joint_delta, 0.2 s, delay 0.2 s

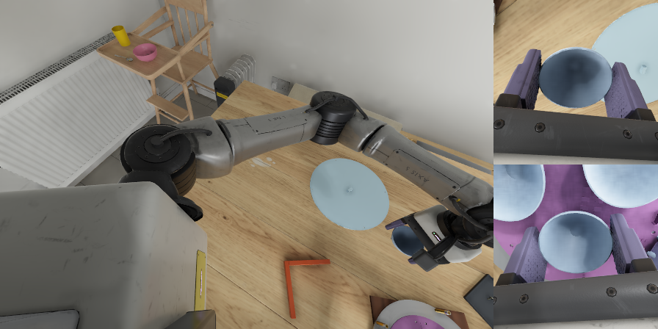R joints 69 32 -83 90 61 -85 87, 582 -164 44, 17 -9 -98, -48 -88 0, 66. L joints 78 26 -76 89 -91 101 78, 539 100 168, -17 -3 -98, -26 97 1, 66. Torso joints 503. Base. Camera 165 66 635, 4 49 -87, 100 -8 0

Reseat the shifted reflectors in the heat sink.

R494501510489517502501489 L500500500501500500501489 B500500500
